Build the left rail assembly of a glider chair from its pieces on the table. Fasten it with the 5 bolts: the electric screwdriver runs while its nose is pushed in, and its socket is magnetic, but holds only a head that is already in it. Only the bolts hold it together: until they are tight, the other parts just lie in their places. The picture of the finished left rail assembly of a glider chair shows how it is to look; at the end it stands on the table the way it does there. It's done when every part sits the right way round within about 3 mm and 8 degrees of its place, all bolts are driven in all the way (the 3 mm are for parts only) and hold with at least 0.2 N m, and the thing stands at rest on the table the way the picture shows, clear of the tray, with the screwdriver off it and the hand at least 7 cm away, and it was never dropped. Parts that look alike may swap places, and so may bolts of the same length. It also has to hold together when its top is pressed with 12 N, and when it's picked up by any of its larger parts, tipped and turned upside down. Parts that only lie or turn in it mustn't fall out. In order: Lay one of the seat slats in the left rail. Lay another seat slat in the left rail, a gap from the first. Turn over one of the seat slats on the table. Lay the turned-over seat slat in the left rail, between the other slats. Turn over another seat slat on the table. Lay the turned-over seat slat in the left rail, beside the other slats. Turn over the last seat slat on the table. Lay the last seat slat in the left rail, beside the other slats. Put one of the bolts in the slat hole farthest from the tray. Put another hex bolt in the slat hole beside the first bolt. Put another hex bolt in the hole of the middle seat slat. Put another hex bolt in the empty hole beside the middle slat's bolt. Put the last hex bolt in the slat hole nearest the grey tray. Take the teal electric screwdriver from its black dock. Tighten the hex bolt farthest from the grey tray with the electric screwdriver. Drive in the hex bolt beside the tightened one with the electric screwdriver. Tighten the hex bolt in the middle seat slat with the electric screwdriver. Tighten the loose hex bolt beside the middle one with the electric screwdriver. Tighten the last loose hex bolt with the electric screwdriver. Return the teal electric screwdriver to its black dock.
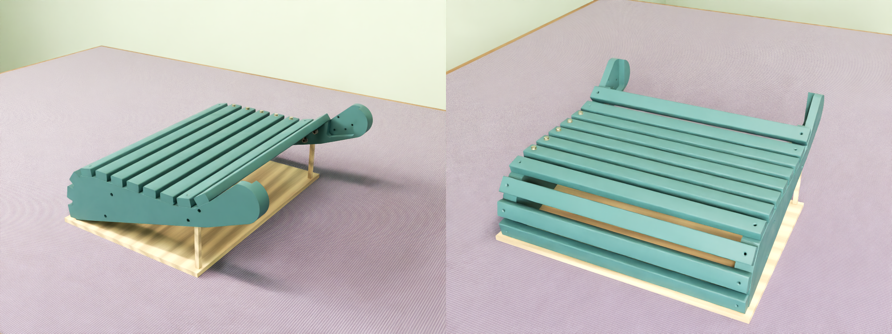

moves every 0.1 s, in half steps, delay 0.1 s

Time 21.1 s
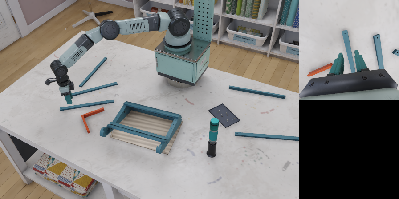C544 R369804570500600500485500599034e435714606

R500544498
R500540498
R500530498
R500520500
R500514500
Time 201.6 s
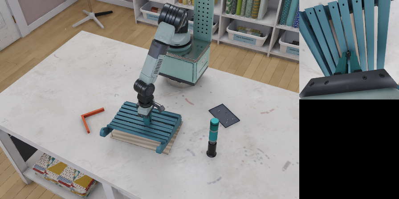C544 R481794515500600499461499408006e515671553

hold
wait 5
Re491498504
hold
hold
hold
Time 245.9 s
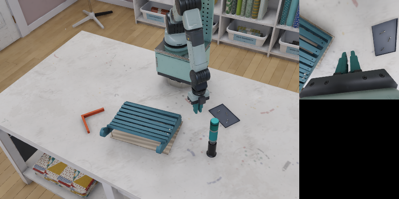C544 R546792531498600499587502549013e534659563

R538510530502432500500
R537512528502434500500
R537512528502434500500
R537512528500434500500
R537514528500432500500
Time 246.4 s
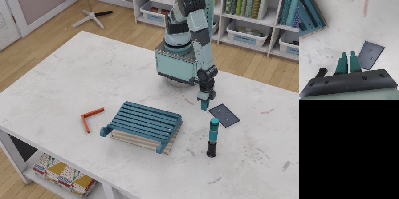C544 R555795538499600499543501590013e538661562

R538516530502432500500
R537516528502434500500
R539516527500432500500
R539516527500432500500
R538516530500434500500
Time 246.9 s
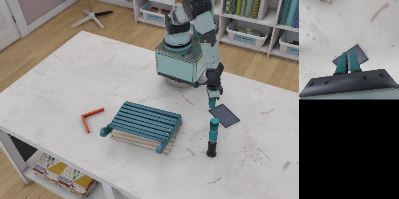C544 R566799546500600499483501599013e544664561

R538516530502434500500
R537518528502432500500
R537518526500436500500
R532516523500444500500e524516496
R524518518500458500500
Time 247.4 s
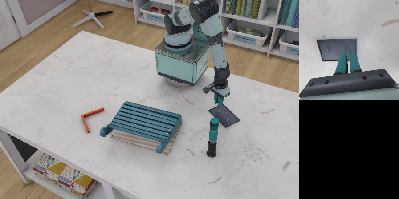C544 R575804553500600500431500572013e551668561

R514522510500474500500
R507518503500490500500
hold
R500502500
hold
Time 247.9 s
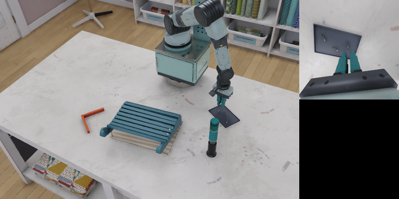C544 R578808555500600500420500560013e555671560

hold
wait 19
R500502498500502500500
R497508494500508500500
R497516492500514500500
R494524491500520500500
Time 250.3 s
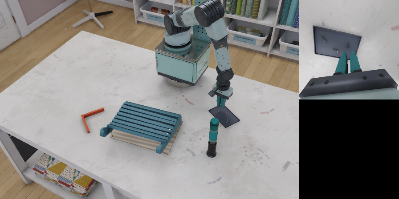C544 R577809554500600500423500564013e556672559

R494528491500518500500
R497526494
R500518498
R500512500
R500510500
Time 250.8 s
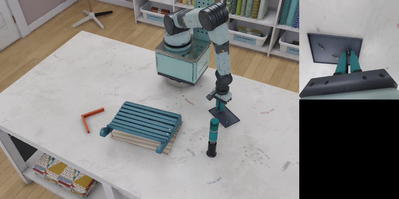C544 R577815553500600500429500570013e560676559

hold
R500504500
R500504500
hold
R500502500
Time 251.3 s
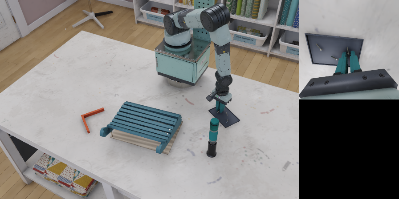C544 R577816553500600500429500570013e562677559

R500502500500500500497
hold
hold
R500498500500500500497
hold
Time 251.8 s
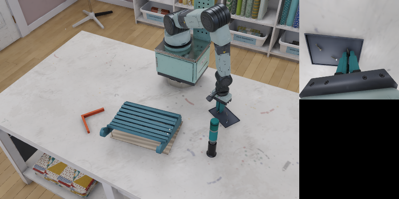C544 R577816553500600500429500570007e562677559

R500500500
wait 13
R500498500
R500488500500502500500
R496476499500506500500
R485470495500520500500
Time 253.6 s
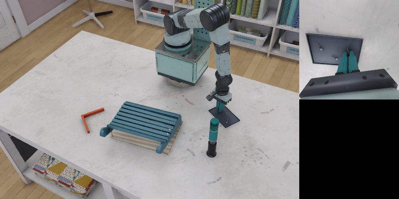C544 R577815553500600500429500571007e561677559

R474470488500536500500
R462470482500550500500
R456470479500560500500
R452468480500566500500
R452468480500566500500
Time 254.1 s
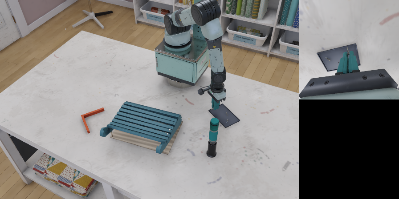C544 R567806548500600500468500595007e549668559

R452468480500564500500
R452470480502566500500
R454472480502566500500
R452474480500564500500
R450474481500566502500
